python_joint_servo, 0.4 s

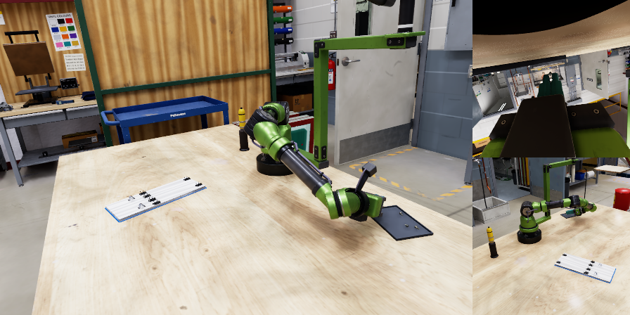R joints -46 81 54 64 -28 105 29, -25 456 45, -89 -29 -34, 30 -95 0, 5. Camera 621 1014 473, -38 -86 -33, -90 43 -8
arm.servo_j([-0.802, 1.408, 0.942, 1.123, -0.487, 1.834, 0.513])
arm.gripper.move(0.005)

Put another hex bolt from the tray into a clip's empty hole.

arm.servo_j([-0.505, 1.228, 0.919, 1.462, -0.288, 1.457, 0.686])
arm.gripper.move(0.000)
